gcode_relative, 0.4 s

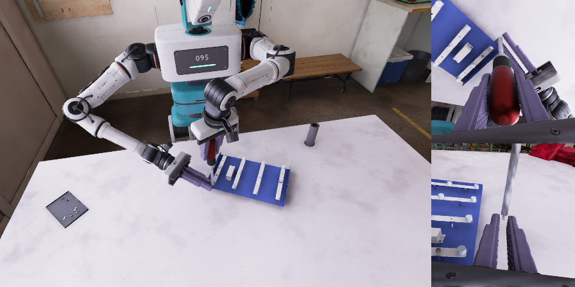R 485 -40 83, 56 79 -25, 82 -58 0, 12. L 487 -32 253, -24 -11 -96, 42 -91 0, 35. Base. Camera 1037 -87 801, -73 10 -68, 17 98 -4

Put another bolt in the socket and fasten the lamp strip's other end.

T1 G91 G1 X-9.3 Y-28.2 Z4.9 A-1.6 B2.0 C-0.1 S14.7
T2 G91 G1 X-2.3 Y1.9 Z3.8 A0.0 B0.0 C0.0 S24.5
